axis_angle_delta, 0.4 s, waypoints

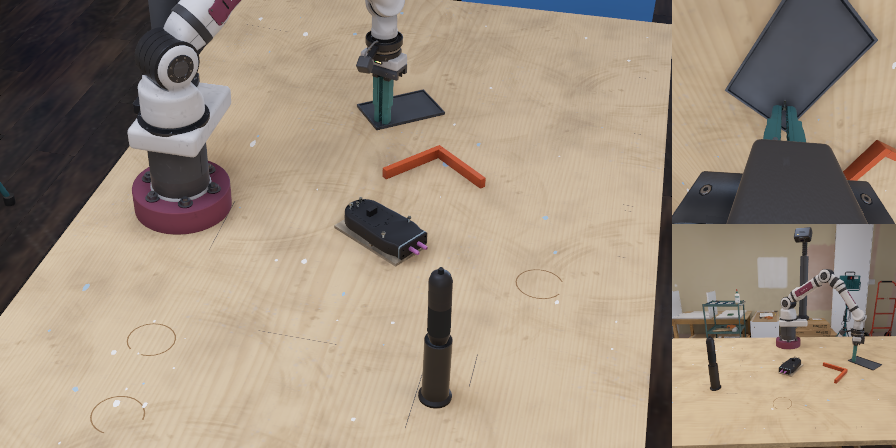R 276 353 15, 0 -1 -100, 95 -31 0, 6. Camera 686 -1460 1160, -21 77 -60, 96 26 -1

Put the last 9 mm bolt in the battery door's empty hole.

position: 1.1 -4.0 3.5; rotation: -0.97 0.25 0.06 7.5; gripper: 0.0
